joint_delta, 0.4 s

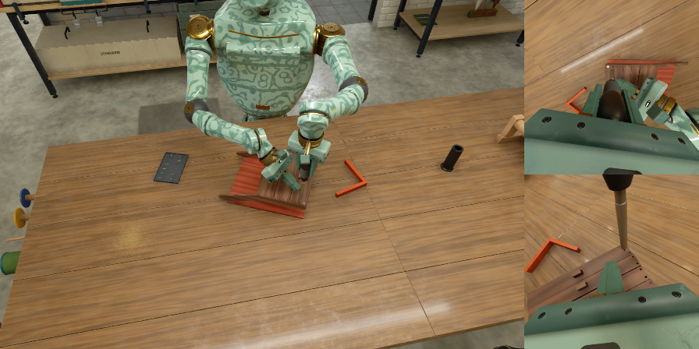R joints 70 1 -64 73 -141 59 -22, 603 157 98, 34 69 -64, 90 -43 0, 0. L joints 101 18 -63 56 129 -143 -110, 644 178 239, 0 0 -100, -36 -93 0, 34. Torso joints 235. Base. Camera 1370 120 1068, -64 -6 -77, -10 99 0

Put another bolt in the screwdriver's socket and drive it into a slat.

R495504499507491499510500 L498485506479482505487466 B500500500
